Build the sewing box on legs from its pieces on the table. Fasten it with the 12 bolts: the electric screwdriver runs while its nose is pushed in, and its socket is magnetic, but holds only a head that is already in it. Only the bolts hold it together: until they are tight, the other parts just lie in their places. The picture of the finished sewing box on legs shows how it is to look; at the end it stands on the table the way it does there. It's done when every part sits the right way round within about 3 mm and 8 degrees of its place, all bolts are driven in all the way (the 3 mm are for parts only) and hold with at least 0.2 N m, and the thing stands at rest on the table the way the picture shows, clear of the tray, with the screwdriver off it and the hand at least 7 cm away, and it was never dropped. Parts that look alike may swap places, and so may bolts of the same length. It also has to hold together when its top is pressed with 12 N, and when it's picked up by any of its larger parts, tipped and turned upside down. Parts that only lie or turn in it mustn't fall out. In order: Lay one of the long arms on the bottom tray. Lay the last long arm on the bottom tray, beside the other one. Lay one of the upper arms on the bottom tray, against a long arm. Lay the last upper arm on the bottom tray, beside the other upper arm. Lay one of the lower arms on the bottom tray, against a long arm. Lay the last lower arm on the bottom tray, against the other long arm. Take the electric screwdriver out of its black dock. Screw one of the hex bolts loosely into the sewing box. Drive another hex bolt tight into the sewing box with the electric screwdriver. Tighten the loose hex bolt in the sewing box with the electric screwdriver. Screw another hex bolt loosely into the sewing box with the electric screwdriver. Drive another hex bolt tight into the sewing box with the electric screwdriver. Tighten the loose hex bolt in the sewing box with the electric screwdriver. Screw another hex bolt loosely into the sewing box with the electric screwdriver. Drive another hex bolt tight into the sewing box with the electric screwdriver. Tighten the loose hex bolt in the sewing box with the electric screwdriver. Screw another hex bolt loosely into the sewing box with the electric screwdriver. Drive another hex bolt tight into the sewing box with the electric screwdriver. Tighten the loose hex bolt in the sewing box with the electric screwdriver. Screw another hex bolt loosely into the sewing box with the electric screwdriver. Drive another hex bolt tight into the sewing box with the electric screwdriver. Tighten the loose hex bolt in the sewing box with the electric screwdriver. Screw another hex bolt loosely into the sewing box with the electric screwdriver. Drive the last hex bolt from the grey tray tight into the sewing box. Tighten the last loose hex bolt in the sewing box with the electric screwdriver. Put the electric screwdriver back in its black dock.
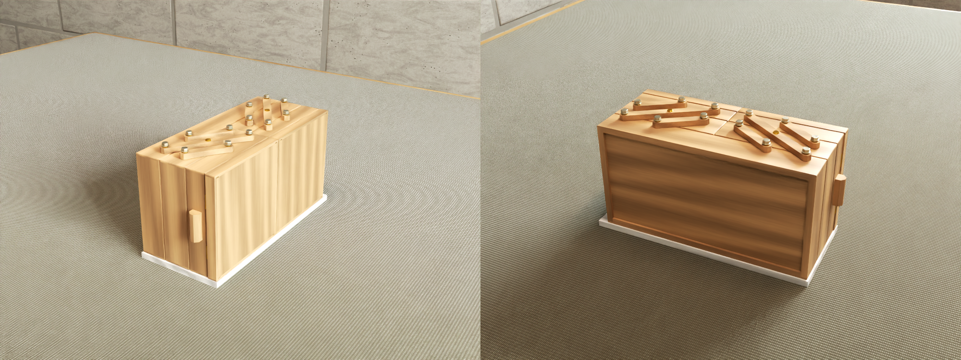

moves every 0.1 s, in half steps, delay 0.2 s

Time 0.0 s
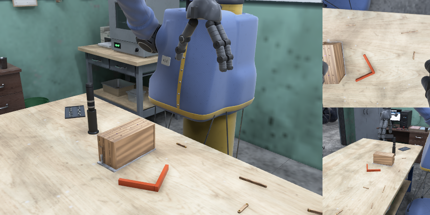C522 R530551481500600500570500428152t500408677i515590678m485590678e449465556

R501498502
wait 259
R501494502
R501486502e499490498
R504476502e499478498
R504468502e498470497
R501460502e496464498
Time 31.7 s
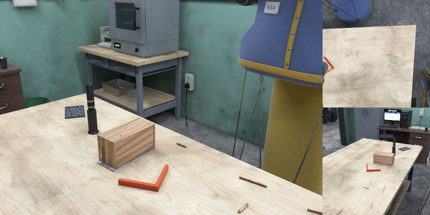C522 R617487416500600500561500421152t500408677i515590678m485590678e546402500

B483561492
B484558492
B485555493
B486551493
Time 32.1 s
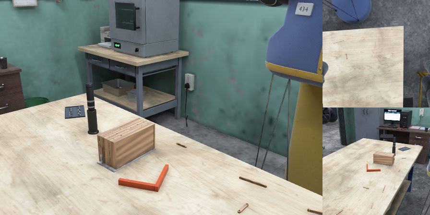C522 R638487398500600500559500419152t500408677i515590678m485590678e566402486

B487546493
B488542494
B489538495
B491533496
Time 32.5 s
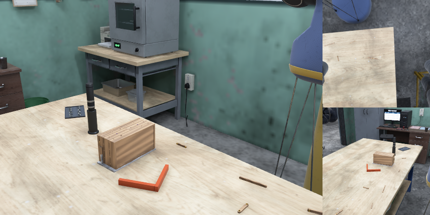C522 R650487387500600500558500418152t500408677i515590678m485590678e582402474

B493527497
B494522497
B495517497
B497511498
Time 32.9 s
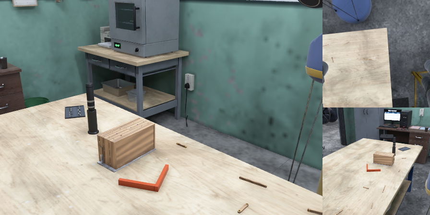C522 R659487379500600500557500418152t500408677i515590678m485590678e591402467

B499505500
hold
hold
hold
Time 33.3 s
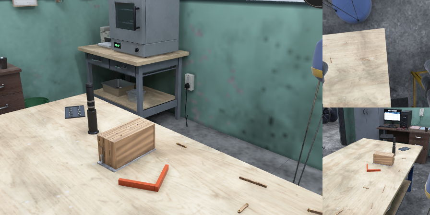C522 R660487378500600500556500417152t500408677i515590678m485590678e593402465

hold
hold
hold
hold
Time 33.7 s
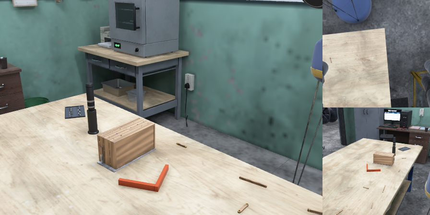C522 R660487378500600500556500417152t500408677i515590678m485590678e594402465

hold
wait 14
E493500
E471499
E439498
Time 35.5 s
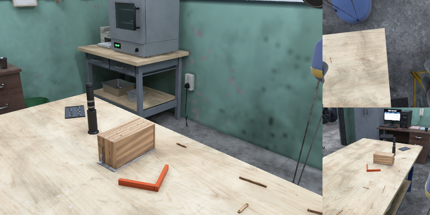C522 R660487378500600500556500417152t500408677i515590678m485590678e594402465

E408497
E388497
E387497
E404497
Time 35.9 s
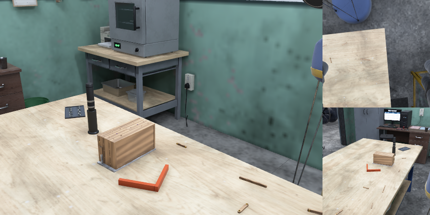C522 R660487378500600500556500417152t500408677i515590678m485590678e594402465

E437498
hold
hold
hold
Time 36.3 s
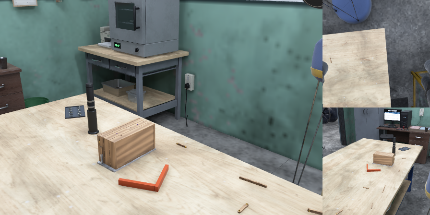C522 R660487378500600500556500417152t500408677i515590678m485590678e594402465

hold
hold
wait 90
R498512502500496500500t500508500i500492500m500492500e499496506
R490536500500490500500t500512500i500488500m500488500e499486514
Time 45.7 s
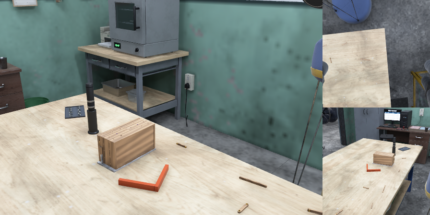C522 R660488378500600500557500418152t500408677i515590678m485590678e594402465

R480562496500482500500t500511500i500489500m500489500e500480520
R472582495498476500500t500509499i500490499m500490499e500482520
R468594496498474500500t500507500i500489500m500489500e485506505
R466596496498472500500t500506500i500489500m500489500
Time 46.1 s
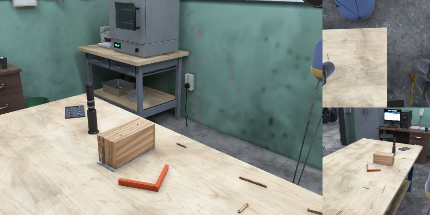C522 R656500377500600500566500425132t500421677i515576678m485576678e595398469

R467596492498472498500t500506500i500488500m500488500
R469596492498472500500t500507500i500489500m500489500e455556469
R471594493498472500500t500507500i500489500m500489500
R471594494500472500500t500508500i500489500m500489500
